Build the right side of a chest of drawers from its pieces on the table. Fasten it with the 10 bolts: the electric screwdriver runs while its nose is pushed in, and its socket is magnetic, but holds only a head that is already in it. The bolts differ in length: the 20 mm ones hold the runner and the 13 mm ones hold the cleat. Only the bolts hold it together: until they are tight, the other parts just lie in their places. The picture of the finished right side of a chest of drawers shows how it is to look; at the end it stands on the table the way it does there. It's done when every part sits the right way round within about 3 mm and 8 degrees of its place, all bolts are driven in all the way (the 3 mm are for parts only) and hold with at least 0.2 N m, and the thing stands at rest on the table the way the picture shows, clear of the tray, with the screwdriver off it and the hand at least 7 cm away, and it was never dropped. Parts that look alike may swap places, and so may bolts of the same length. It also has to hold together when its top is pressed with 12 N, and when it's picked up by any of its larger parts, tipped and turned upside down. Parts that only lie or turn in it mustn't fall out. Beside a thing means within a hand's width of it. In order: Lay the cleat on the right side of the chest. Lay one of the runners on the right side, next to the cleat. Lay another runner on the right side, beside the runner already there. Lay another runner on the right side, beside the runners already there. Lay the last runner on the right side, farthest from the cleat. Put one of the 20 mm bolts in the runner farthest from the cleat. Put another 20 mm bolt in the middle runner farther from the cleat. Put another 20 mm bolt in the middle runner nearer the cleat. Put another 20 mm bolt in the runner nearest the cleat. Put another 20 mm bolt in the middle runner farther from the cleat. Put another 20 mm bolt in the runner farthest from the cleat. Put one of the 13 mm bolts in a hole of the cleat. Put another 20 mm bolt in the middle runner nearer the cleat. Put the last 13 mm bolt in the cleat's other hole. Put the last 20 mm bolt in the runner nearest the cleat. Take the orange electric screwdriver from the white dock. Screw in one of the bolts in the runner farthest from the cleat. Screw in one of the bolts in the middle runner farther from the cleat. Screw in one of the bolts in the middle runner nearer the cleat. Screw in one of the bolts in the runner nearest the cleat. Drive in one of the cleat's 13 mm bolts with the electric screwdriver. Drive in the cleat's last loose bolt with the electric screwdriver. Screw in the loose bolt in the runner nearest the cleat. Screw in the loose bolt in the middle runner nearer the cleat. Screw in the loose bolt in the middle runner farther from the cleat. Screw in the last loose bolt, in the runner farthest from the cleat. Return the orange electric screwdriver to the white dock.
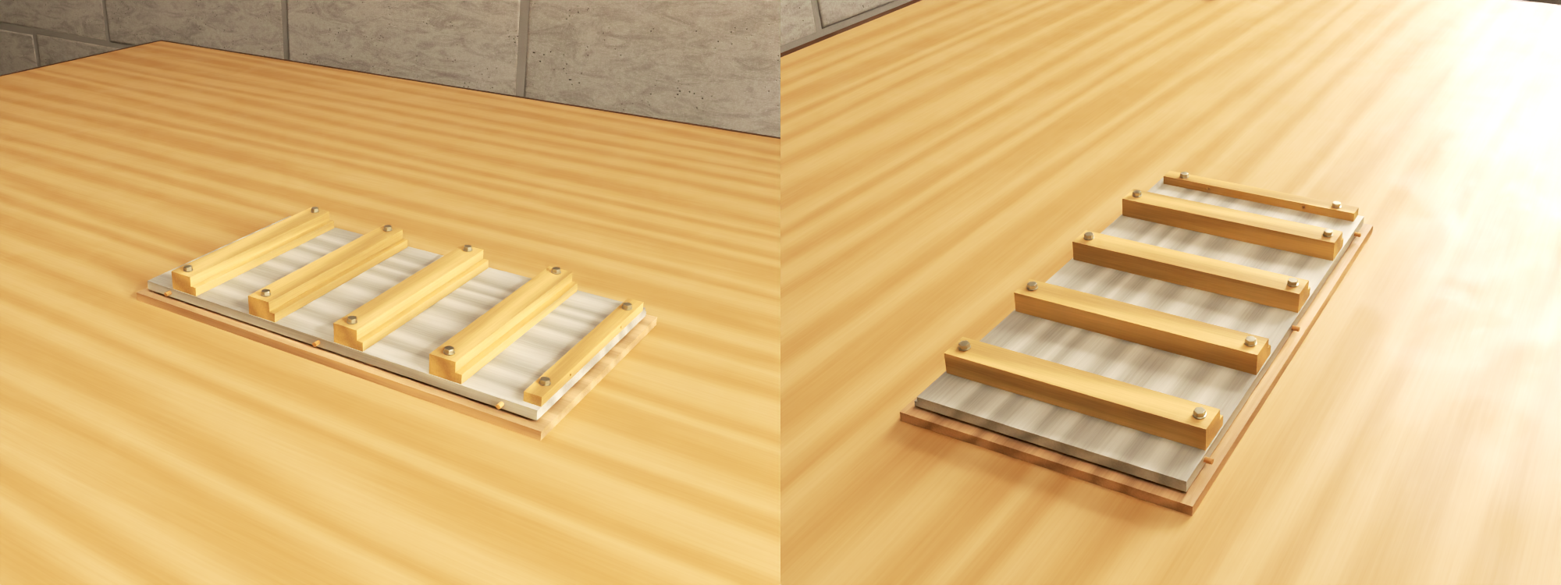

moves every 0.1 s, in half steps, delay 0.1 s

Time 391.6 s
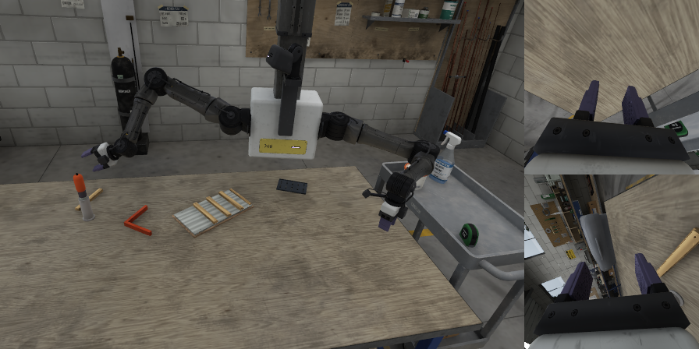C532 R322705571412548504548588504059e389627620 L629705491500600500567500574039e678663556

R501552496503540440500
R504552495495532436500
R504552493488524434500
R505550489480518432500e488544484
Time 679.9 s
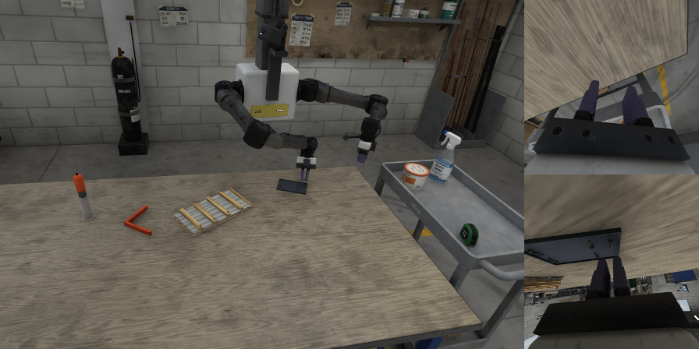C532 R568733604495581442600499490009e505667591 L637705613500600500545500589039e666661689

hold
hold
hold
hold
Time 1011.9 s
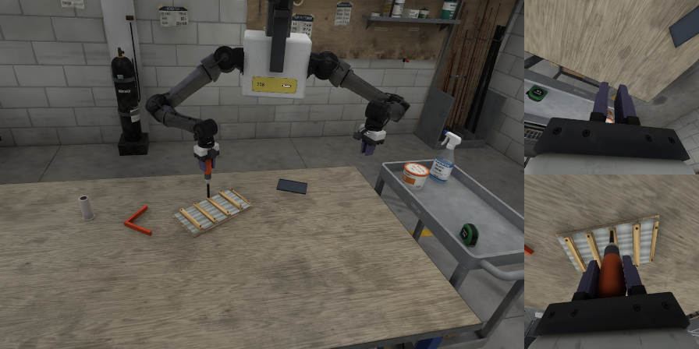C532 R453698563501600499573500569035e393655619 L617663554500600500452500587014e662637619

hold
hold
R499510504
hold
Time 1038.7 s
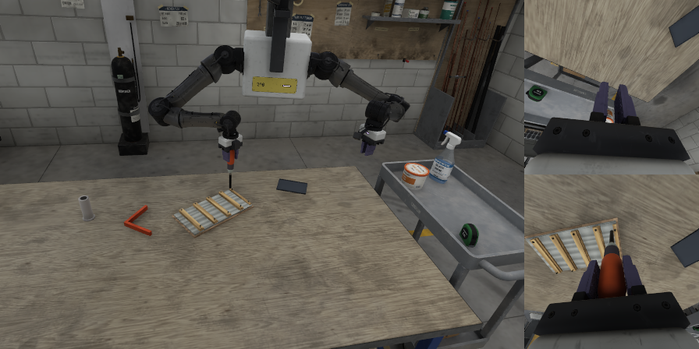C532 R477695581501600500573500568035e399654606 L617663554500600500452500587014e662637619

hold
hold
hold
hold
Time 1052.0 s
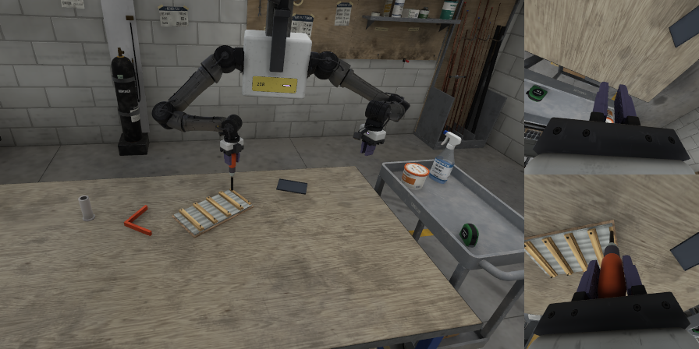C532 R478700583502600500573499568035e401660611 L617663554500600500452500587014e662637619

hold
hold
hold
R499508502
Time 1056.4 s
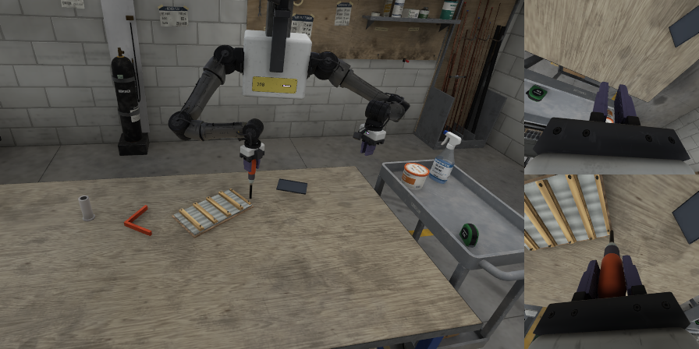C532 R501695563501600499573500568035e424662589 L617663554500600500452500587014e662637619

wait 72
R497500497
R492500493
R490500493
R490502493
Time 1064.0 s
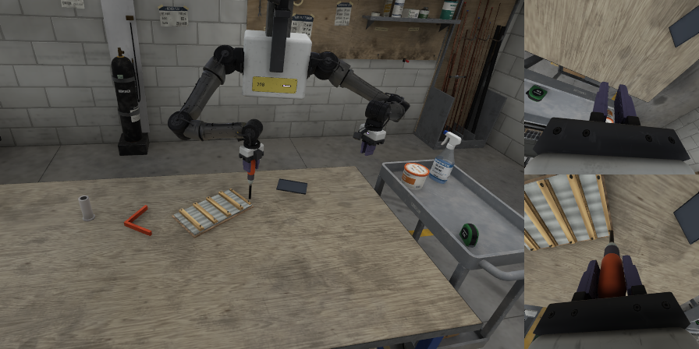C532 R500695562501600499573500568035e423661590 L617663554500600500452500587014e662637619

R493504496
R497506497
R500508500
R500508500
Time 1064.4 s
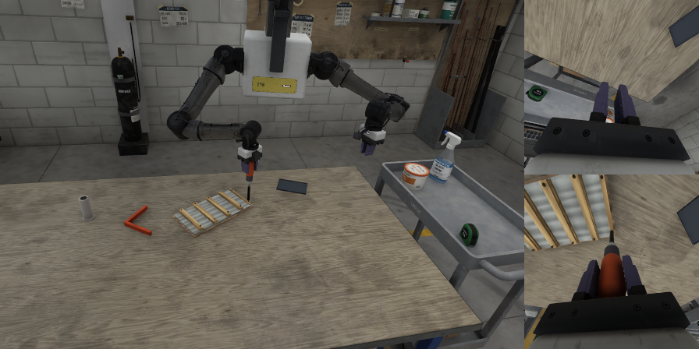C532 R499697561501600499573500568035e423661590 L617663554500600500452500587014e662637619

R500508500
R500508500
R500510500
R500506500
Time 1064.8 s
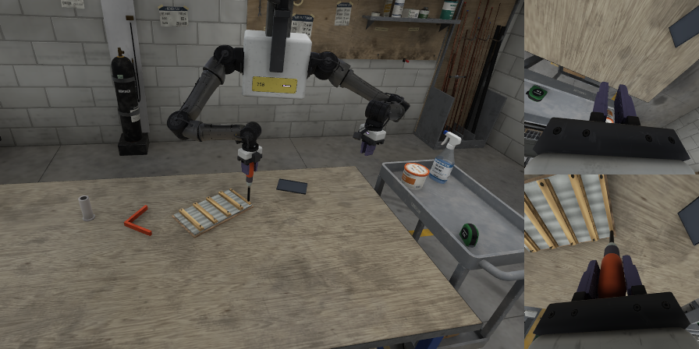C532 R499698561501600499573500568035e423662591 L617663554500600500452500587014e662637619

hold
R499506502
R497508503
hold
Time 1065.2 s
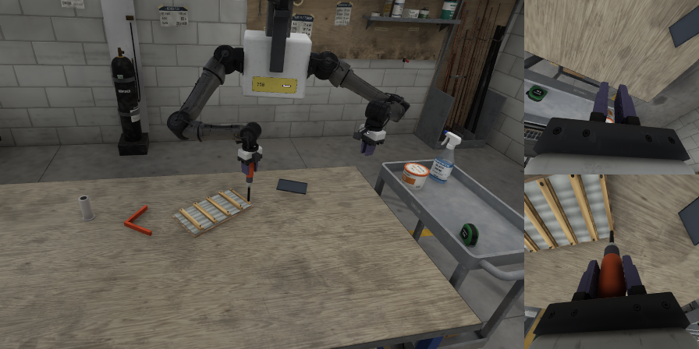C532 R499698561501600499573500568035e422662591 L617663554500600500452500587014e662637619

R497508503
R499510504
R499510504
hold
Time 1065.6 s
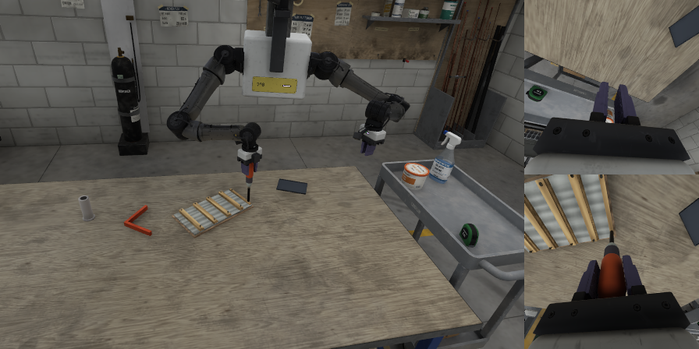C532 R498699561502600498573500568035e422662591 L617663554500600500452500587014e662637619

R499510504
hold
hold
R497510503
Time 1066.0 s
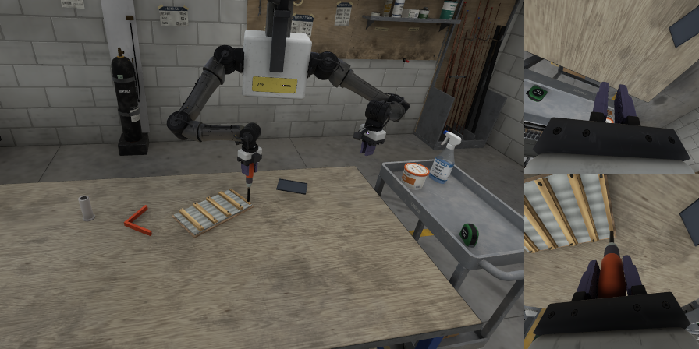C532 R499699561502600498573500568035e422662592 L617663554500600500452500587014e662637619

hold
R499510504
R499510504
hold
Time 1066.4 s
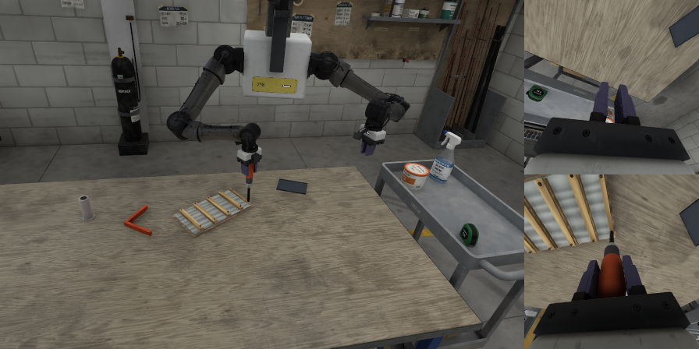C532 R498699561502600498573500568035e422662592 L617663554500600500452500587014e662637619

hold
hold
hold
Re514532523
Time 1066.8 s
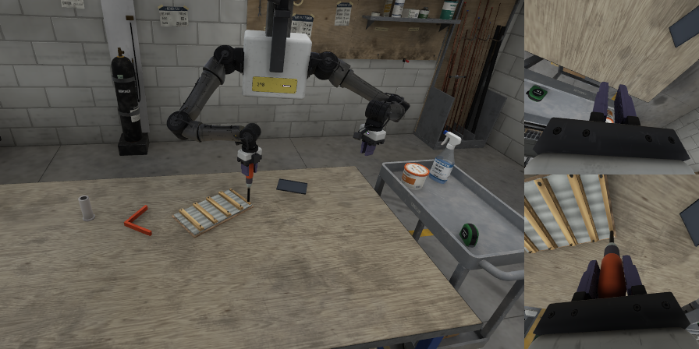C532 R498699561502600498573500568035e422662592 L617663554500600500452500587014e662637619

hold
hold
R497510503
hold
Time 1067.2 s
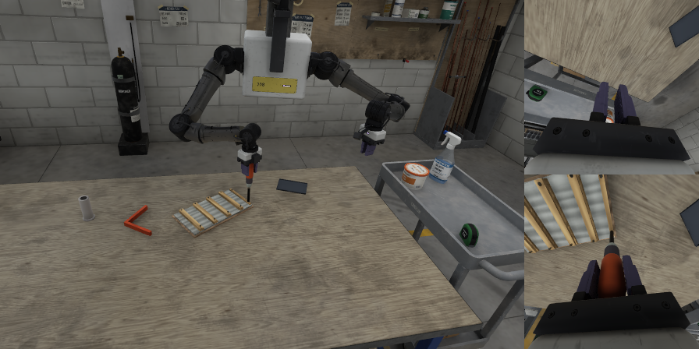C532 R498699561502600498573500568035e424666594 L617663554500600500452500587014e662637619

hold
R499510504
hold
hold
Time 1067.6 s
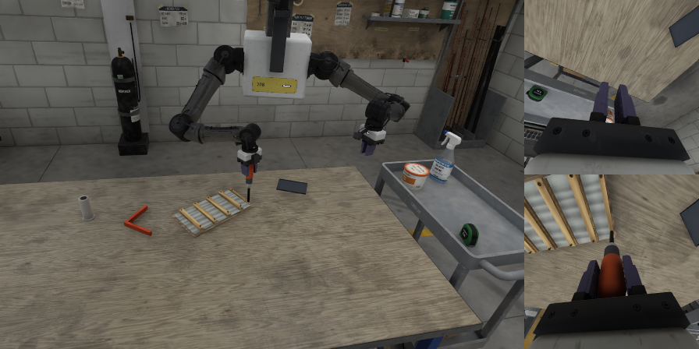C532 R498700561502600498573500568035e424666594 L617663554500600500452500587014e662637619

R499510504
hold
hold
R499510504
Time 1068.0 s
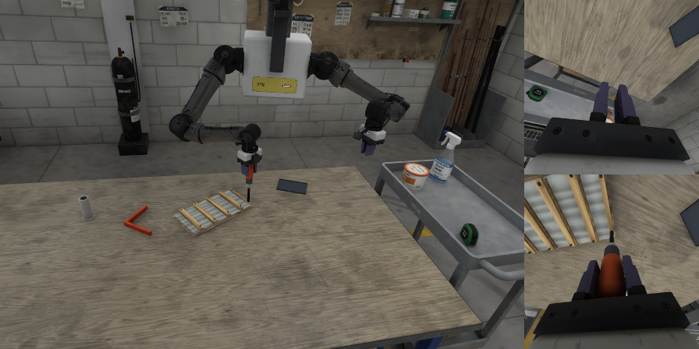C532 R498700561502600498573500568035e424666594 L617663554500600500452500587014e662637619

hold
hold
R497510503
hold
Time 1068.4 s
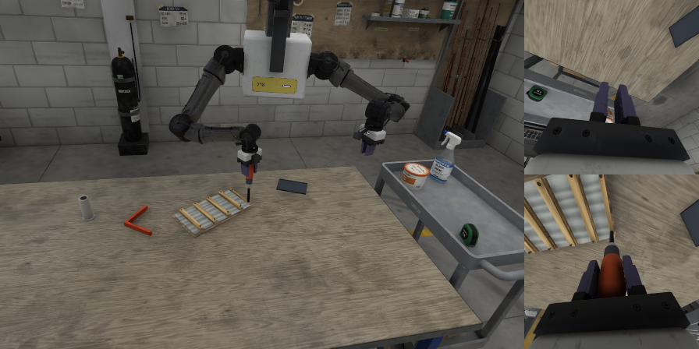C532 R498700561502600498573500568035e424666595 L617663554500600500452500587014e662637619

R499510504
R499510504
hold
hold
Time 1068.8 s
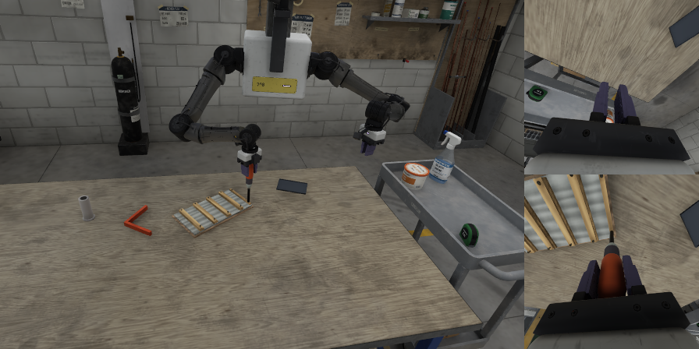C532 R498700561502600498573500569035e424666595 L617663554500600500452500587014e662637619

hold
hold
hold
Re510520515
hold
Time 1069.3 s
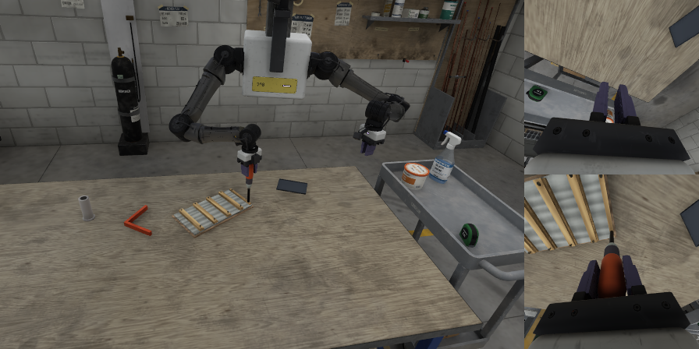C532 R498700561502600499573500568035e424668596 L617663554500600500452500587014e662637619

hold
hold
hold
hold
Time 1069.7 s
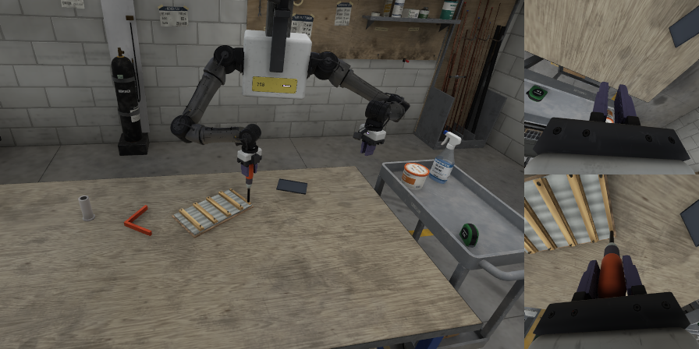C532 R498700561502600498573500568035e425669596 L617663554500600500452500587014e662637619

hold
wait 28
R498506501504500501500
R493506496507500496500
R486506490511500491500
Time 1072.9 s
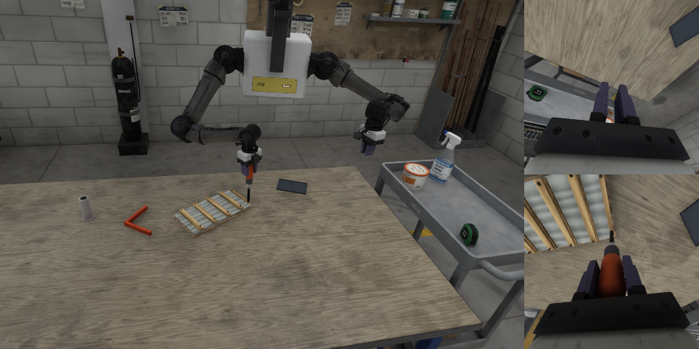C532 R498700561503600500573498568035e424668596 L617663554500600500452500587014e662637619

R480508484514500487500
R478510481517500486500
R476510481517500484500
R476512483515500484500
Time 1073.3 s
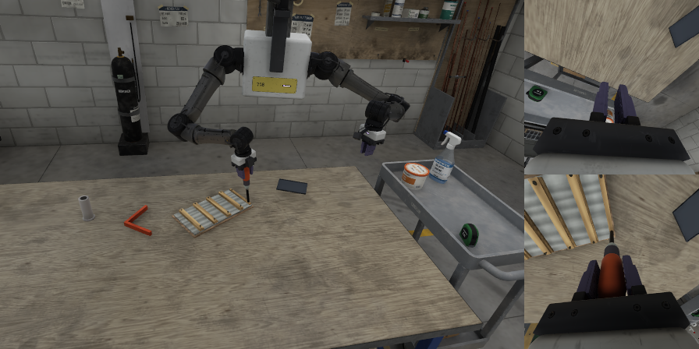C532 R493700556515598512572481567035e421667597 L617663554500600500452500587014e662637619

R476512483515500484500
R478512483517500486500
R481504486513500489500
R488494492508500494500
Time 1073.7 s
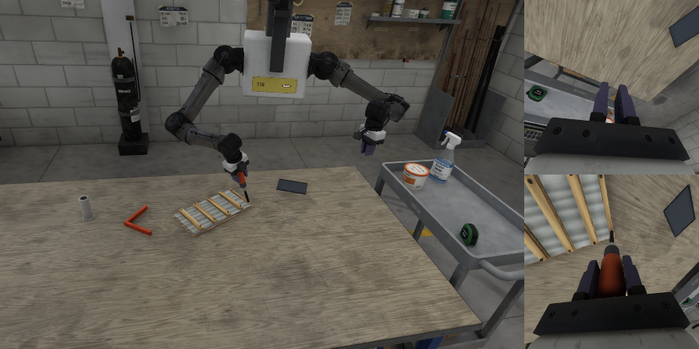C532 R489701552526594522568466564035e418666599 L617663553500600500452500587014e662637619

R495482496
R499470496499500504500
R504466493491500510500
R509468496485500516500
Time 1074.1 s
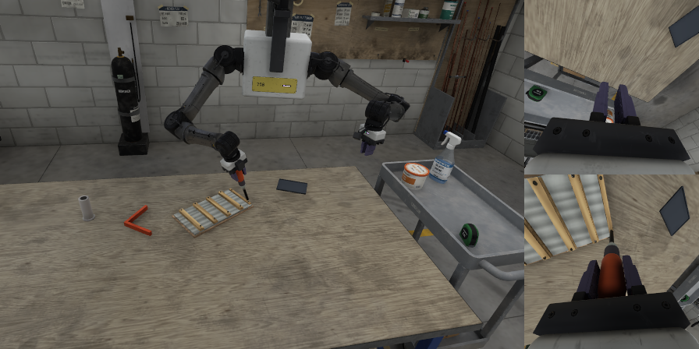C532 R488696551524595520570469565035e418664597 L617663554500600500452500587014e662637619

R511474499482500520500
R511482499482500520500
R511492499482500520500
R511496499482500518500e507486481
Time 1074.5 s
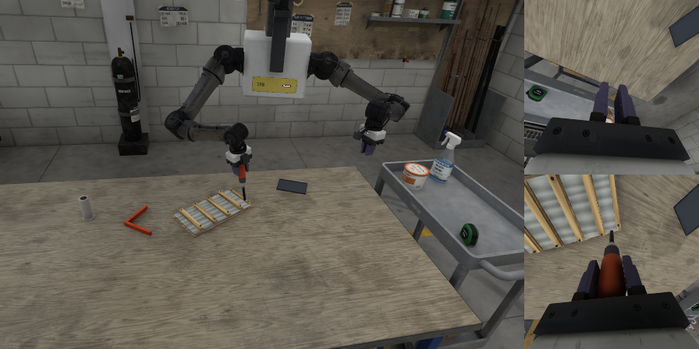C532 R491692551509599507573489568035e420662593 L617663554500600500452500587014e662637619

R510498501485500515500e504482480
R506498500491500510500e501482484
R502500501494500505500
hold
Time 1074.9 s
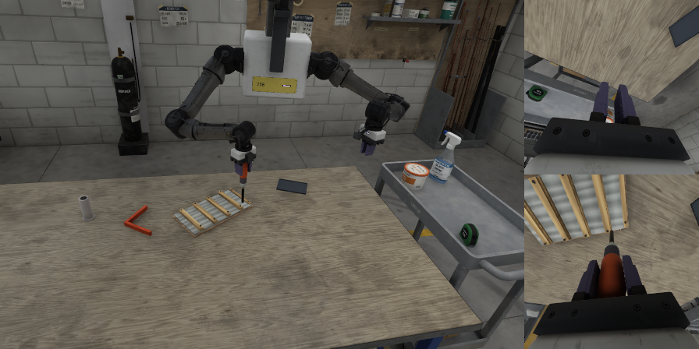C532 R492692551501600499573500568035e421659590 L617663554500600500452500587014e662637619

R500500500
hold
hold
R500498500499500502500
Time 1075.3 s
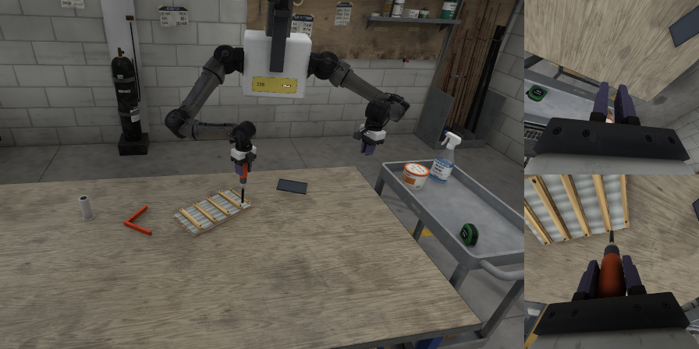C532 R492693551501600499573500568035e421659590 L617663554500600500452500587014e662637619

hold
hold
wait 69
R495498496
R492498493
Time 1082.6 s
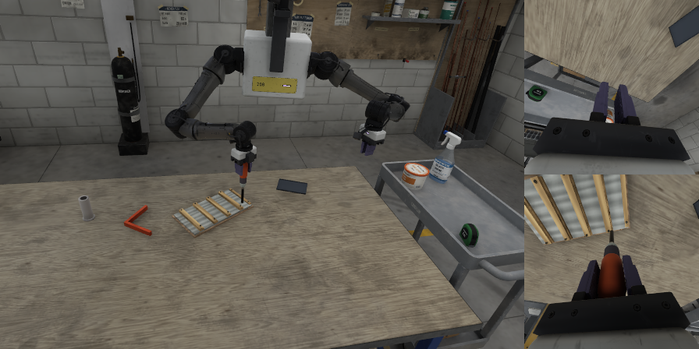C532 R492693551500600499573501568035e421659590 L617663554500600500452500587014e662637619

R490500491
R493500494
R497502497
R498504499
